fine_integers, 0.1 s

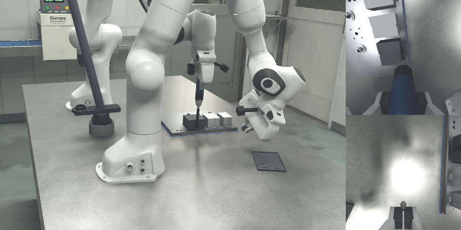R 477 -305 76, -42 41 -81, 2 89 45, 2. L 363 -133 209, 2 6 -100, -20 -98 -6, 30. Camera -304 -1487 591, 36 88 -32, 93 -37 3
47729,-30479,7560,1178,-26410,-6319,187,36330,-13316,20884,-30651,3099,-172,3029

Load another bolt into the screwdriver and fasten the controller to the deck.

46746,-28357,8240,-2007,-24592,-6491,0,36394,-13723,23385,-30654,3096,-176,0
